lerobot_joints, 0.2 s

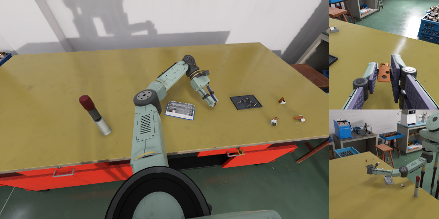R joints -9 76 79 53 -138 -108 -82, 665 -307 65, -81 -43 -39, -46 89 0, 21. Torso joints 590. Base. Camera 232 -8 555, 63 -7 -77, -11 -99 0
{"j1.pos": -8.7, "j2.pos": 76.4, "j3.pos": 79.0, "j4.pos": 53.0, "j5.pos": -138.2, "j6.pos": -108.0, "j7.pos": -82.4, "grip.pos": 17, "t1.pos": 590.5, "forward.pos": 0.0, "left.pos": 0.0, "turn_left.pos": 0.0}

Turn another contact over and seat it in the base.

{"j1.pos": -10.8, "j2.pos": 81.1, "j3.pos": 81.7, "j4.pos": 60.4, "j5.pos": -133.3, "j6.pos": -104.0, "j7.pos": -83.4, "grip.pos": 9, "t1.pos": 591.6, "forward.pos": 0.0, "left.pos": 0.0, "turn_left.pos": 0.0}
